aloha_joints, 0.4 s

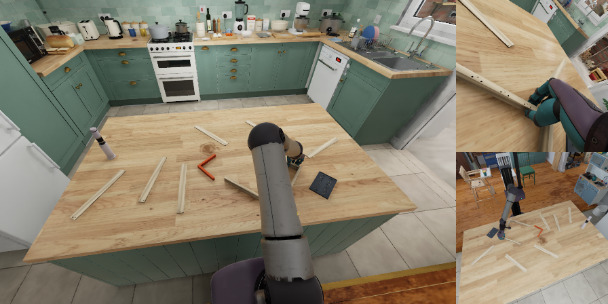R joints 2 65 -36 79 59 14 -18, 637 -293 24, 0 1 -100, 69 -72 0, 6, tips 14 35 124, 20 55 125, 5 57 125, -13 58 122, -28 58 110. Torso joints 656. Base. Camera 24 143 784, 70 -9 -71, -13 -99 0
[0.038, 1.143, -0.636, 1.379, 1.029, 0.241, -0.314, 0.07, 0.014, 0.035, 0.124, 0.020, 0.055, 0.125, 0.005, 0.057, 0.125, -0.013, 0.058, 0.122, -0.028, 0.058, 0.110, 0.656, 0.000, 0.000, 0.000]

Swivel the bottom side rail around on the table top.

[-0.176, 1.256, -0.933, 1.486, 1.042, 0.358, 0.132, 0.00, 0.021, 0.074, 0.103, 0.020, 0.036, 0.116, 0.005, 0.049, 0.122, -0.012, 0.051, 0.120, -0.027, 0.052, 0.108, 0.656, 0.000, 0.000, 0.000]
